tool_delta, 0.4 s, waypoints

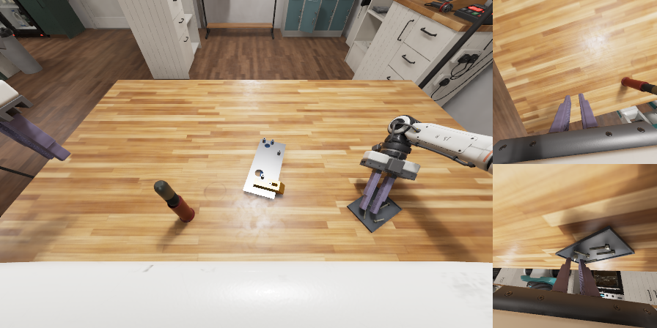R 385 500 184, -32 63 -70, 91 0 -42, 19. L -442 297 238, 0 100 0, 99 0 -14, 20. Base. Head 0 55. Camera 529, 0 82 57, 100 0 0

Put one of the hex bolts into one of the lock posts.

R507500505500500500500 L500500500 B500500500
